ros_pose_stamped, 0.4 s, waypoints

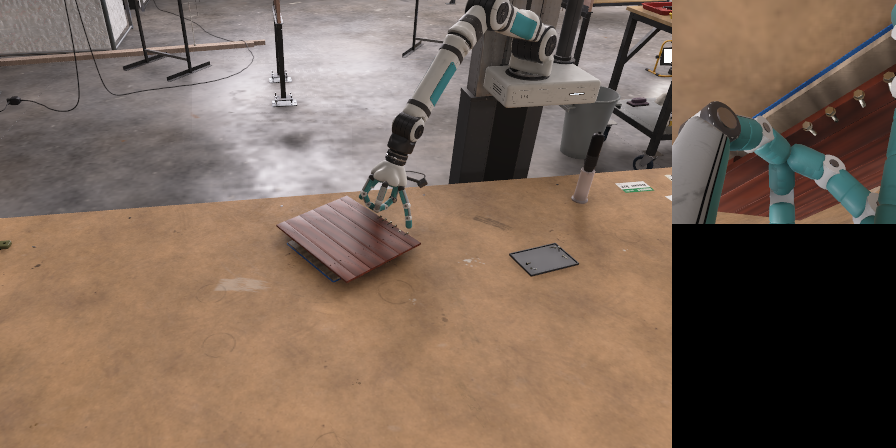R 493 -606 45, 21 -35 -91, 46 -79 41, 1, tips 0 -7 131, 100 -32 139, 7 7 133, -7 6 133, -99 -33 139. Base. Camera 1743 -894 864, -82 11 -56, 14 99 0
pose: {position: {x: 0.4932, y: -0.6056, z: 0.0449}, orientation: {x: 0.944, y: 0.257, z: 0.056, w: 0.201}}
gripper: {position: 0.0012}
thumb: {thumb_x: 0.0000, thumb_y: -0.0068, thumb_z: 0.1310}
index: {index_x: 0.0998, index_y: -0.0322, index_z: 0.1390}
middle: {middle_x: 0.0068, middle_y: 0.0070, middle_z: 0.1326}
ring: {ring_x: -0.0066, ring_y: 0.0065, ring_z: 0.1325}
little: {little_x: -0.0993, little_y: -0.0326, little_z: 0.1395}
base: {forward: 0.0000, left: 0.0000, turn_left: 0.000}

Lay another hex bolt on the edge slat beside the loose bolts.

pose: {position: {x: 0.4935, y: -0.6036, z: 0.0429}, orientation: {x: 0.943, y: 0.257, z: 0.057, w: 0.202}}
gripper: {position: 0.0000}
thumb: {thumb_x: 0.0000, thumb_y: -0.0063, thumb_z: 0.1301}
index: {index_x: 0.0995, index_y: -0.0321, index_z: 0.1392}
middle: {middle_x: 0.0029, middle_y: 0.0052, middle_z: 0.1302}
ring: {ring_x: -0.0027, ring_y: 0.0058, ring_z: 0.1301}
little: {little_x: -0.1001, little_y: -0.0322, little_z: 0.1393}
base: {forward: 0.0000, left: -0.0001, turn_left: 0.000}
